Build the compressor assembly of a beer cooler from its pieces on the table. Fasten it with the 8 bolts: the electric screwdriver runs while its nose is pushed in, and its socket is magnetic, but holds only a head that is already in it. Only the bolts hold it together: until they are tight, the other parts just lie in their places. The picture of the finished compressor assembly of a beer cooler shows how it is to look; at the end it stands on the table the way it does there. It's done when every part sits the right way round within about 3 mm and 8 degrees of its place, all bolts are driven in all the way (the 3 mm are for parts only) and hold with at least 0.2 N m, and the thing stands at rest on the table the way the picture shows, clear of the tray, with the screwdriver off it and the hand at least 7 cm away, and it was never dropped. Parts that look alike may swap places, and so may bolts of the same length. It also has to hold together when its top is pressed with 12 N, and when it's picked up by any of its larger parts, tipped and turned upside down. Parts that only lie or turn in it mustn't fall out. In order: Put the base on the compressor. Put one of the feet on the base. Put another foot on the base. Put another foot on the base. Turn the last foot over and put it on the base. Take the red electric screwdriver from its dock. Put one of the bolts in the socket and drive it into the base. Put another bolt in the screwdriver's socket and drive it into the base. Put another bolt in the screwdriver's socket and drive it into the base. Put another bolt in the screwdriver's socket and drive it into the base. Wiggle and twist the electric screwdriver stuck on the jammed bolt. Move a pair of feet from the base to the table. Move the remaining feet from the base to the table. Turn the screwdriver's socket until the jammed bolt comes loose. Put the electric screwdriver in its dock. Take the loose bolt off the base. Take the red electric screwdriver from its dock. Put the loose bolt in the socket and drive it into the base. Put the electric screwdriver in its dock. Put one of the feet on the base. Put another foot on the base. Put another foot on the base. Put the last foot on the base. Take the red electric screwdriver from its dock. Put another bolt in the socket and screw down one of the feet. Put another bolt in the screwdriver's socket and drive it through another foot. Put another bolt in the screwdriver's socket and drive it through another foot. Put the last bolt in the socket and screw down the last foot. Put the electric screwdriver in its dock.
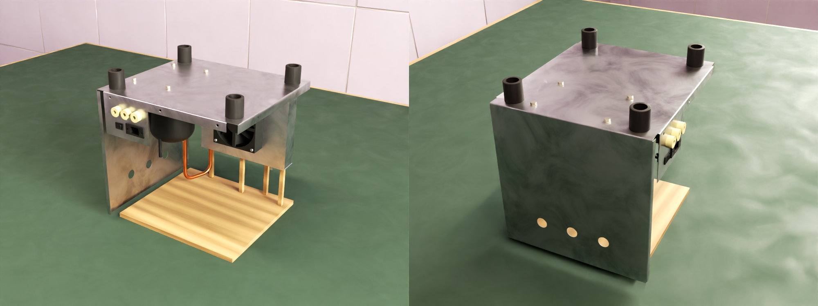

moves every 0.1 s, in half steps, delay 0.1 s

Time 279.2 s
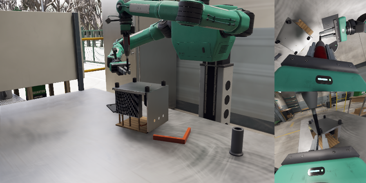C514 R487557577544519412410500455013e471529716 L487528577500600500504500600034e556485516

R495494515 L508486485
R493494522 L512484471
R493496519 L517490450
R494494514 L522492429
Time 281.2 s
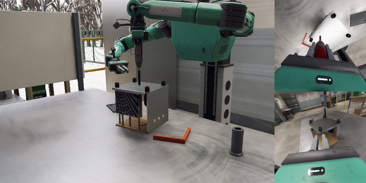C514 R484556582544519412410500455013e473527721 L501535519500600500504500600034e589492488

hold
hold
hold
hold
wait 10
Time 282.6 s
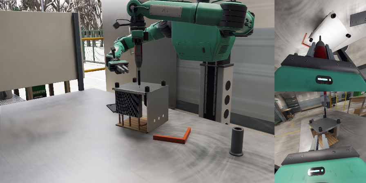C514 R484556582544519412410500455013e473527721 L501535519500600500504500600034e588492488

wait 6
L504498499
L506500500
L508500500
L508500500
L507502499
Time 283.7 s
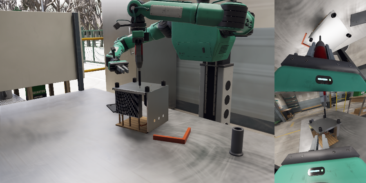C514 R484556582544519412410500455013e473527721 L502536519500600500504500600034e589492487

L506502500
L504502502
hold
hold
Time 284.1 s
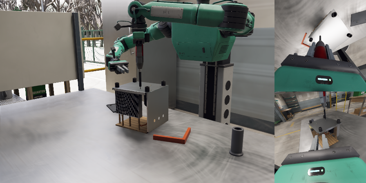C514 R484556582544519412410500455013e473527721 L502537519500600500504500600034e589493487

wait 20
L503500500
L503502500
L503502500
L504500499
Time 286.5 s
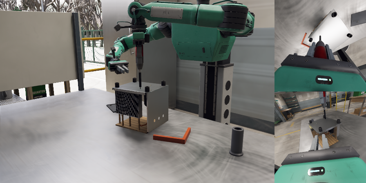C514 R484556582544519412410500455013e473527721 L502537519500600500504500600034e589493487

L504500499
L504500499
L504498502
hold
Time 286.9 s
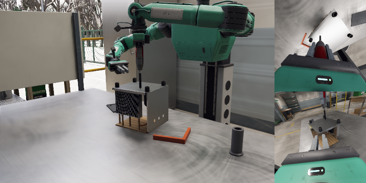C514 R484556582544519412410500455013e473527721 L503538519500600500504500600034e590494487

L503498503
hold
L501498501
L500498500
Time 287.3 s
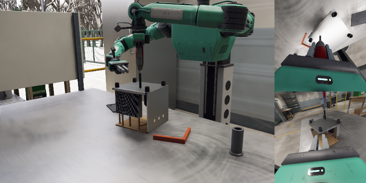C514 R484556582544519412410500455013e473527721 L502538519500600500504500600034e589494487

L500498497
hold
L503498497
L506498497
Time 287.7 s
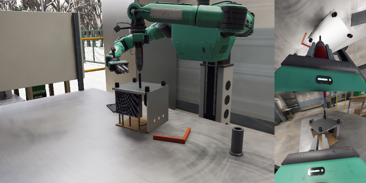C514 R484556582544519412410500455013e473527721 L502538519501600500504500600034e589494487

hold
hold
L503498500
hold
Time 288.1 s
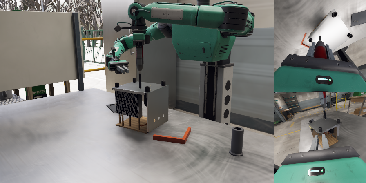C514 R484556582544519412410500455013e473527721 L502538519500600500504500600034e590494487

hold
hold
hold
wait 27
L503500500
